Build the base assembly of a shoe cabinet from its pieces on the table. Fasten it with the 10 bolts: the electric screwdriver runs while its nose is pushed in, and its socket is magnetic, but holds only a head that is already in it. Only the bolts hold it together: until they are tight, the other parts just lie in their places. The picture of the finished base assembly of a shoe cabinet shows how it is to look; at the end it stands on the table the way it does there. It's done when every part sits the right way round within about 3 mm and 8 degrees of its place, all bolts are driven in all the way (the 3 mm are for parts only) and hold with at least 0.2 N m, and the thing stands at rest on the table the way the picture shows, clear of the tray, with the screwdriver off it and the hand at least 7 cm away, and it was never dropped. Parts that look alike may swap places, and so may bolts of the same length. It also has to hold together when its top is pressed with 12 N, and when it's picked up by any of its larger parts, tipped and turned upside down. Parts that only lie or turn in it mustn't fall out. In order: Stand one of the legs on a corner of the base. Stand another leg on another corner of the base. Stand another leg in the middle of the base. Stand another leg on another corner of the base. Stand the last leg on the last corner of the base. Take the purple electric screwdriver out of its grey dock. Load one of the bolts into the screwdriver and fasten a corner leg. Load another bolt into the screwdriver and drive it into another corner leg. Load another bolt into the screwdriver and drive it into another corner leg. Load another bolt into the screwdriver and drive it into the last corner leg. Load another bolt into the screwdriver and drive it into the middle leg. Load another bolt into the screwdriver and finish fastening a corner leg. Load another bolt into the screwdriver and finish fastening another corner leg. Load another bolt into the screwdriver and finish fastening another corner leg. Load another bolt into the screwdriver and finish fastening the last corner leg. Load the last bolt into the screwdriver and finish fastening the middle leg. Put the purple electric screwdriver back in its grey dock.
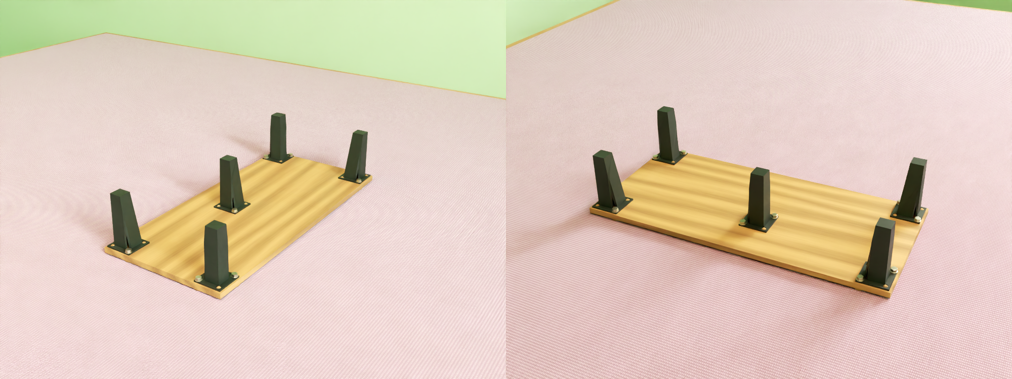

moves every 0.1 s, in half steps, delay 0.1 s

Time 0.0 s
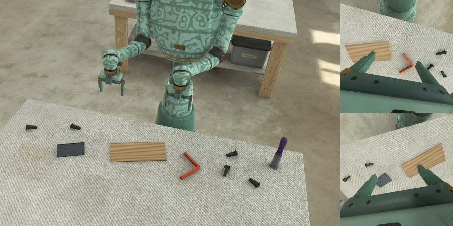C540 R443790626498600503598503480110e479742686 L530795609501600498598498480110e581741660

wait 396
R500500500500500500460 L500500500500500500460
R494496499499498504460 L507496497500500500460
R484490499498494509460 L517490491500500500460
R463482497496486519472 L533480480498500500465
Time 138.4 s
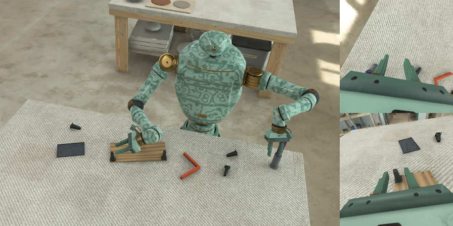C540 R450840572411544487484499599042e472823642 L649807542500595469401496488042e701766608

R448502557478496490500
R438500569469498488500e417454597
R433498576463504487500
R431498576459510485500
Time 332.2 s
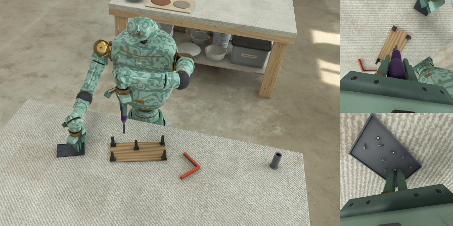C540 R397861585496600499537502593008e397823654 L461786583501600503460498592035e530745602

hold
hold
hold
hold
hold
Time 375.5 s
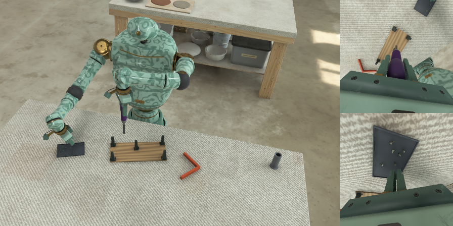C540 R388852590526595518435503576008e384810648 L461786583500600502460498592035e530746602

R500488502
hold
hold
R500498500
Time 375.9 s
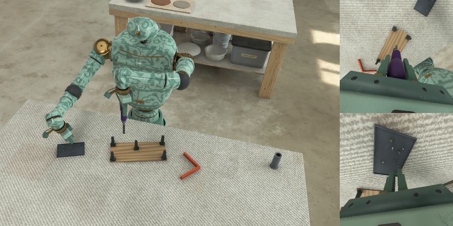C540 R388850590526595519435503576008e383809648 L461786583500600502460498592035e530746602

hold
hold
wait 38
R500498502498498500500
R496498501495498507500
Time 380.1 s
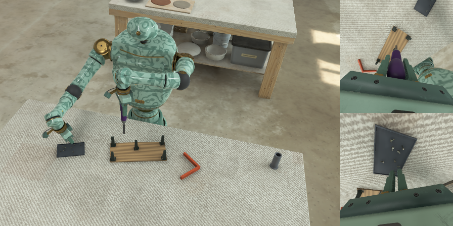C540 R388850590526595519435503576008e383809648 L461786583500600502460498592035e530746602

R489498496490498514500
R480498490480498526500
R473496485472496536500
R468492484466492545500
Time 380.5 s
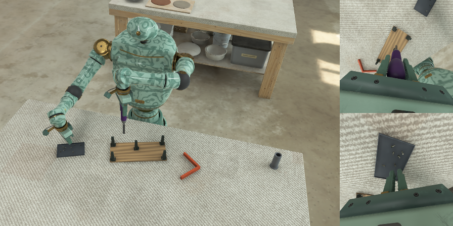C540 R384850588512599509433502574008e383812650 L461786583500600502460498592035e530746602

R466488480461490552500 L500496502500502500500
R463486476459488552500
R465482474459484550500 L500496502500500500500
R469478475459480550500
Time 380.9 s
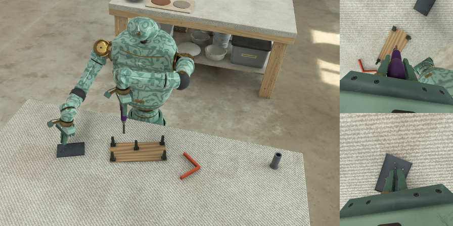C540 R376847583476595480428497569008e387821658 L461786583500600502461498592035e530746602

R471474475457478551500
R475472474457474551500
R479470475458470549500
R485466476460466548500e496530568 L500498502
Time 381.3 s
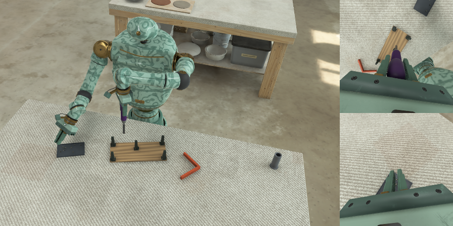C540 R370840576451566443418487555008e393834672 L461786583500600502460498592035e530746602

R489464476462464548500
R496466476462460546500
R502466477463456543500
R510466480467454543500
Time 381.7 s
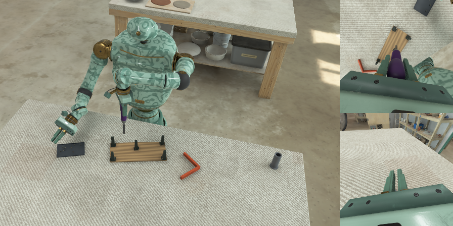C540 R369832571455530416412470536008e389837685 L461786583500600502460498592035e530746602

R519468480469450542500
R523472483473446542500e442474539
R526476489477444541500e428460530
R531478492481444540500e430452515
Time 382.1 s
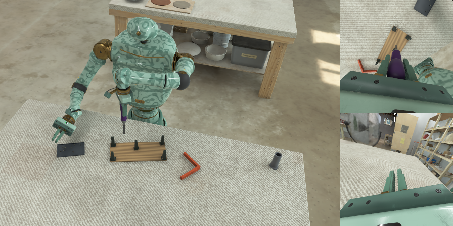C540 R374825567485502401415448512008e377832693 L461786583500600502460498592035e530746602

R536486495485442539500
R536496499493440538500
R537502501499440539500e458460481
R535506504503440540500
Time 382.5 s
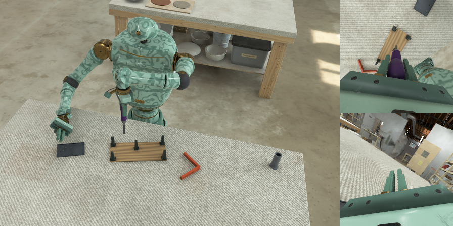C540 R383822566529496404435426483008e367823692 L461786583500600502460498592035e530746602

R536514508509440539500
R533516512515444538500
R530524517522446541500
R524530520526450542500
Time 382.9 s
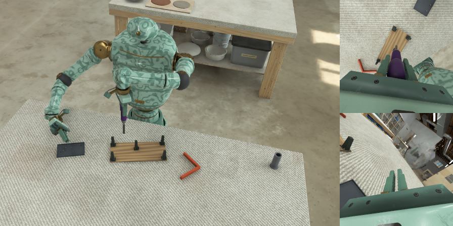C540 R392827569563519425471415455008e359812684 L461786583500600502460498592035e530746602

R519534523530454543500
R511538524533460547500
R503540526535466548500
R497540529536470550500
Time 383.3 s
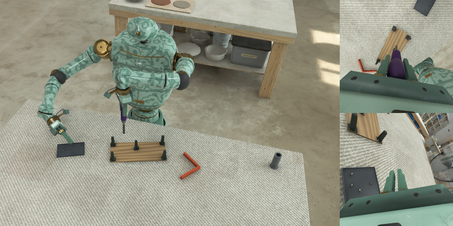C540 R396835573571551451510424436008e356803676 L461786583500600502460498592035e530746602

R492540532536476552500
R487538531535480557500
R483532530533482559500
R477528527531486559500
